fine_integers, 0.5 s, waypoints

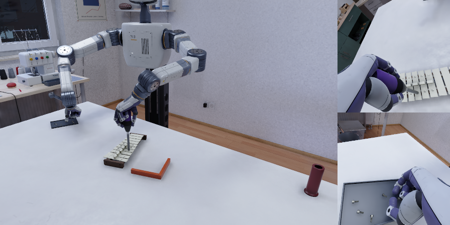R 481 -318 16, 9 -31 -95, -96 -28 0, 0, tips 17 36 106, 19 58 108, 6 44 74, -10 40 66, -21 39 59. L 672 201 167, 1 2 -100, -42 91 1, 27, tips 15 -23 124, 24 -65 125, 6 -65 125, -10 -44 56, -22 -42 51. Base. Camera 1510 714 617, -87 -33 -38, -36 93 1
48124,-31831,1615,23401,-17470,3807,18,1735,3560,10597,1871,5789,10787,639,4367,7397,-994,4039,6565,-2135,3883,5950,67234,20053,16684,-6678,30603,216,2721,1451,-2279,12382,2372,-6499,12529,630,-6502,12544,-1022,-4380,5628,-2161,-4176,5055,0,0,0

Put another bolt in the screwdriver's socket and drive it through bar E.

48075,-31848,1672,23405,-17476,3818,0,1758,3594,10605,1782,5787,10785,632,4341,7378,-1001,3974,6543,-2103,3880,5898,67131,20068,17168,-6841,30535,265,1175,1503,-5774,11083,2144,-4997,12032,516,-5212,12015,-1013,-4351,5592,-2116,-4164,5116,5,19,1
